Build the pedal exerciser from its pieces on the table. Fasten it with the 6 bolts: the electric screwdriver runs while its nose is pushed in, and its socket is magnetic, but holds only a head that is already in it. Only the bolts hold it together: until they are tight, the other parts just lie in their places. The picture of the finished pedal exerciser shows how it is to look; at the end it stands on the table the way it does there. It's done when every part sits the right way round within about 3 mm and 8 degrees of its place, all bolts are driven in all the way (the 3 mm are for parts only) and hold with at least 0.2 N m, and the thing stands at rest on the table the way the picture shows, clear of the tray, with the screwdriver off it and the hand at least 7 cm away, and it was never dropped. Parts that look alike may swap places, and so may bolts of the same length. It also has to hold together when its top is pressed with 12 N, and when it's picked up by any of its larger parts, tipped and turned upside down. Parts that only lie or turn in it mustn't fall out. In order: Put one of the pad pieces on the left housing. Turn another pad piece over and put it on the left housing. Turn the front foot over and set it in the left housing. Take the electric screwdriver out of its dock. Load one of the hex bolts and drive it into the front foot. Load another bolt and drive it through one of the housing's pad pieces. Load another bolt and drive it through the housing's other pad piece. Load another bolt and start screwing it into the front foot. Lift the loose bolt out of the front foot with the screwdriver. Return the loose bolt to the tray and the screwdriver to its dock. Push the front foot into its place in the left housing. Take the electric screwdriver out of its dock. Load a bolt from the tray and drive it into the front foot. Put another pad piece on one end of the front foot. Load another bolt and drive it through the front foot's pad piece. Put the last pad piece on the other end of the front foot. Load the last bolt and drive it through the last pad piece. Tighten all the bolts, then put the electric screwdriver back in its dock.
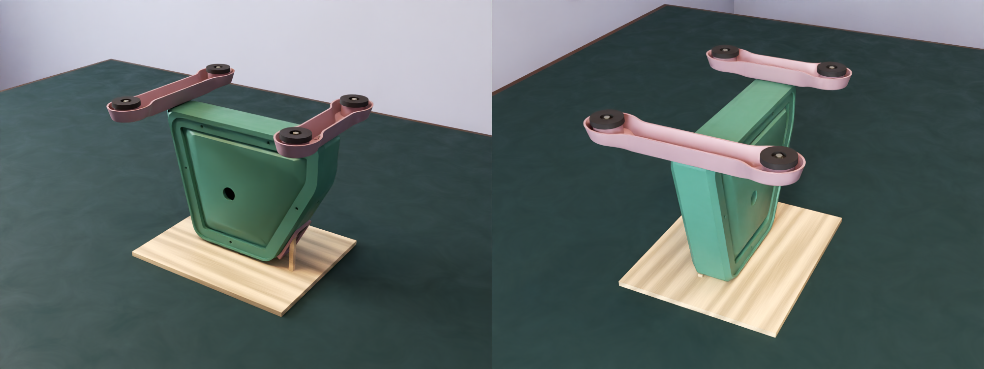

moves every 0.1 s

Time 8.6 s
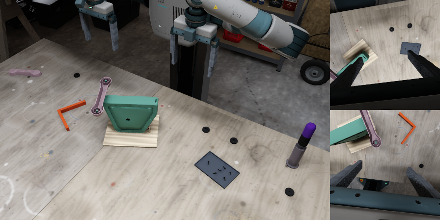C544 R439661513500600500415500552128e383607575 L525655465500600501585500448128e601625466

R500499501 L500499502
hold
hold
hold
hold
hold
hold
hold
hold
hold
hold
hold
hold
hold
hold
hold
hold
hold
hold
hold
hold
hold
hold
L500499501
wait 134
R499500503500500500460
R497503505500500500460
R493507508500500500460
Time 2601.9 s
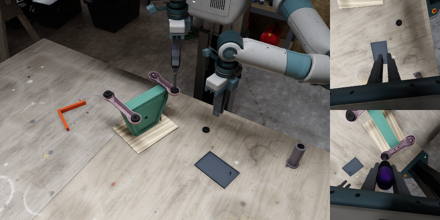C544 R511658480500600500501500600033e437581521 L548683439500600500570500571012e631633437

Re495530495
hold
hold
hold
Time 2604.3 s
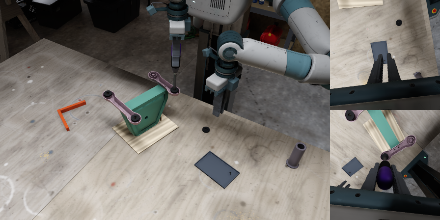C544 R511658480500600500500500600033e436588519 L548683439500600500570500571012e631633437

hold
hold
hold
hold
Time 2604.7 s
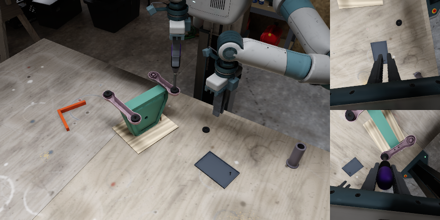C544 R511658480500600500501500600033e436588519 L548683439500600500570500571012e631633437

hold
Re497533495
hold
R499505502
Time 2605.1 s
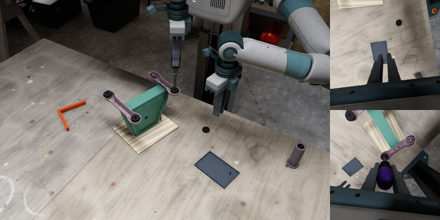C544 R512658480499600499501501600033e436593518 L548683439500600500570500571012e631633437

hold
hold
hold
hold
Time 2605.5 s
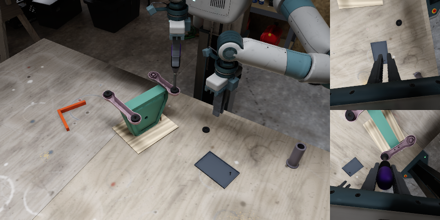C544 R511658480500600499501501600033e436595518 L548683439500600500570500571012e631633437

hold
hold
hold
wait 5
R499504501
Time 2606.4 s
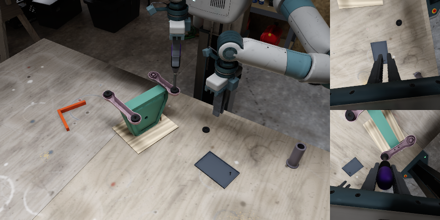C544 R511658480500600500501500600033e436595518 L548683439500600500570500571012e631633437

R497503497504500498500
R494501492508500495500
R491501486513500492500
R489502483516500490500
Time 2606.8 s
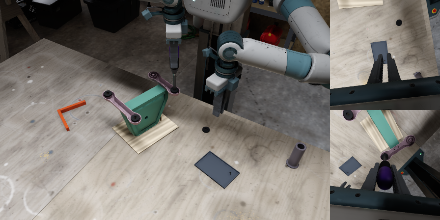C544 R510658477504600507501493600033e436597518 L548683439500600500570500571012e631633437

R488505481517500489500
R489506481518500489500
R490506483516500490500
R491505487513500492500
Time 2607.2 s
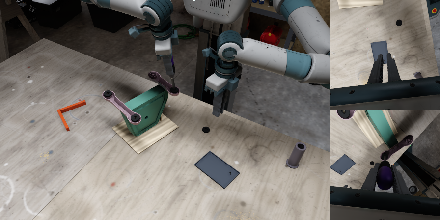C544 R506659470516595529498471596033e439603515 L548683438500600500570500571012e631633437

R494504492508500494500
hold
hold
hold
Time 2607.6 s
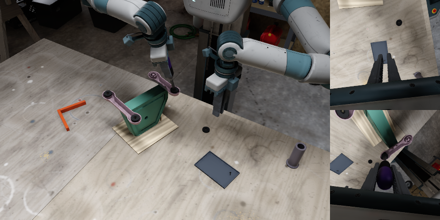C544 R505660468519592534497466594033e441605514 L548683439500600500570500571012e631633437

hold
hold
hold
hold
hold
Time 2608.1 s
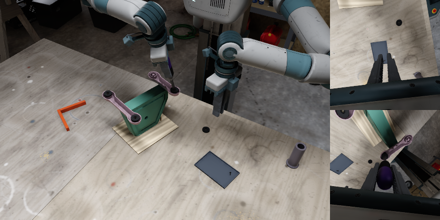C544 R505660468519592534497466594033e441605514 L548683439500600500570500571012e631633437

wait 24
R500501502
hold
hold
hold
hold
hold
hold
hold
hold
hold
hold
hold
hold
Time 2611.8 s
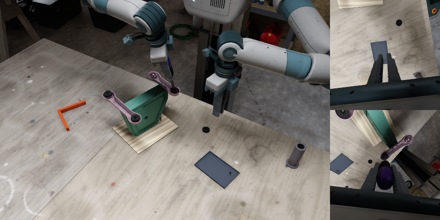C544 R505660468519592534497466594033e441605514 L548683439500600500570500571012e631633437

L500499502500500500538
L500502504
R500499502 L500506506e500498500
R499497502 L499513511e501496499
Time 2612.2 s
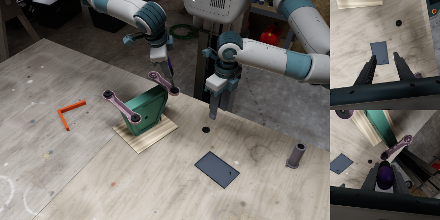C544 R505660468519592534497466594033e441605514 L548683439500600500570500571050e631633437

R499494502e500491500 L499519516
R498490501e500485501 L499528524
R498485500499500501500e501478501 L499536530
R497483499498500502500 L500545534
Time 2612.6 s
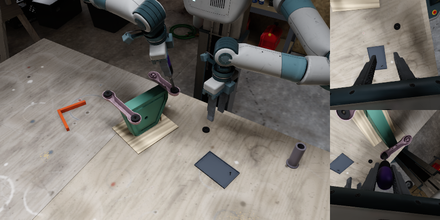C544 R504657468519592533497467594033e440602514 L548693446500600500570500571050e632634438

R495482499496500503500 L500549536
R492483500493500504500 L501551537
R489483501490500505500 L502551538
R488483503487500507500 L502551539
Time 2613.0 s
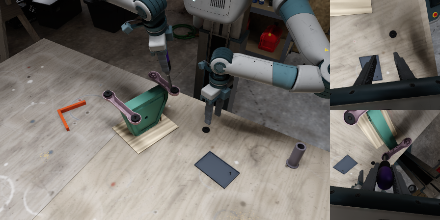C544 R502652467515596526499474597033e439596516 L548709457500600500570500571050e631644441

R488483504486500508500 L501552539
R488484505486500508500 L500551535
R489484504486500508500 L500548530
R489486504487500507500 L499541523
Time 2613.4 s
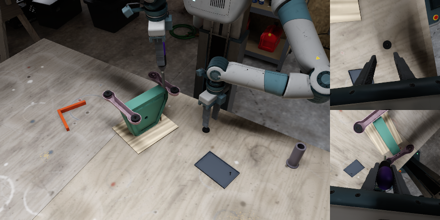C544 R499648468507599512500488599033e434590520 L548723466500600500570500572050e630654445

R490487504489500506500 L498533517
R491490504492500505500e493486510 L499523511
R494491503494500504500 L499515507
R496494502 L500509504
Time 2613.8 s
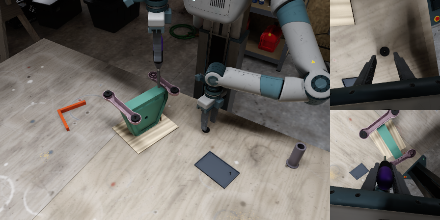C544 R496645469501600501501499600033e432585524 L548733471500600500570500572050e629660448

hold
hold
hold
hold
R500498502499500500500
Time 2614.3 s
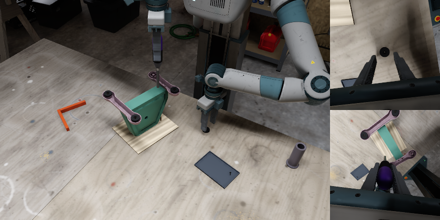C544 R496645469500600500501500600033e432584524 L548734471500600500570500571050e629660448

hold
hold
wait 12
L499500502
L498501503
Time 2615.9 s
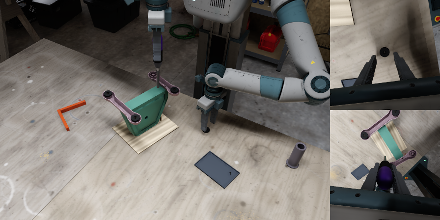C544 R496645469500600499501501600033e431584525 L548734471500600500570500571050e629660448

L497502504
L497504505
L497505505
L497506504
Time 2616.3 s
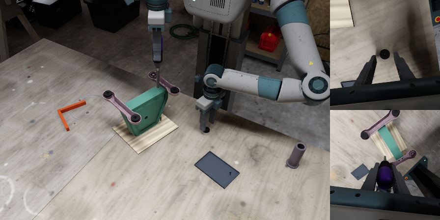C544 R496645469500600499501501600033e431584525 L547735472500600500570500571050e628661449

L498506503
L499506501
L500506501
L500506501
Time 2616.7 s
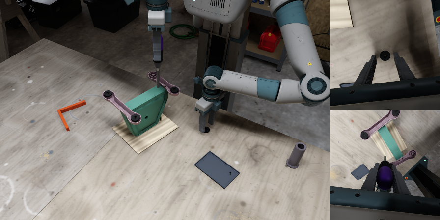C544 R496645469500600499501501600033e431584525 L547738472500600500570500572050e628663449

L500505501
L500505501
L500505501
L500506501
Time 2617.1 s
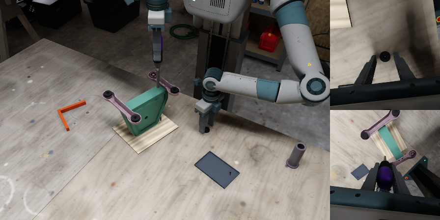C544 R496645469500600499501501600033e431584525 L547740472500600500570500571050e628663450

L499506501
L499506501
L499506501
L500506501
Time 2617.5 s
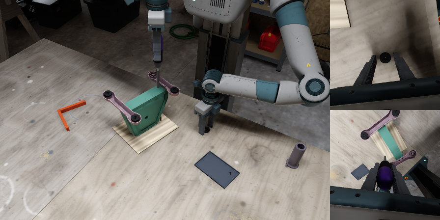C544 R496645469500600499501501600033e431584525 L546742472500600500570500572049e628664450

hold
L500499501
L501499502
hold
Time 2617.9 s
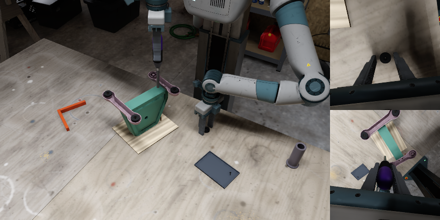C544 R496645469500600499501501600033e431584525 L546742472500600500570500572050e628664450

hold
hold
hold
L500499501
hold
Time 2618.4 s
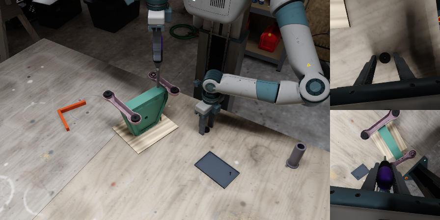C544 R496645469500600499501501600033e431584525 L547742472500600500570500571050e628664450

hold
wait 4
L500499501500500500460
L500499502500500500460
L501499502500500500462
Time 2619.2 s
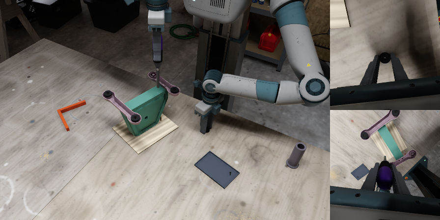C544 R496645469500600499501501600033e431584525 L547742472500600500570500571031e628664450

hold
hold
L500499501
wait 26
R498498503 L500498501
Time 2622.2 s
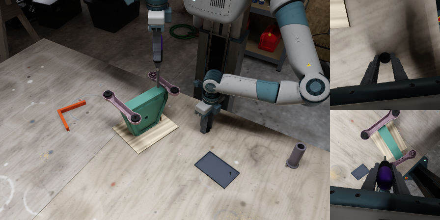C544 R496645469500600499501501600033e431584525 L547742472500600500570500572031e628664450

R494497505 L500496501
R489494509 L499492501
R483491513 L499487502
R475489518 L496480504
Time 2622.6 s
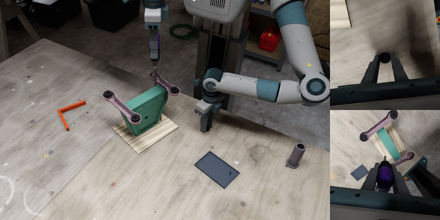C544 R492643471500600499501501600033e429583527 L547739472500600500570500571031e628664450

R468488522 L494474507
R463486525 L489467515
R460485526 L485463523
R458483527 L480458532
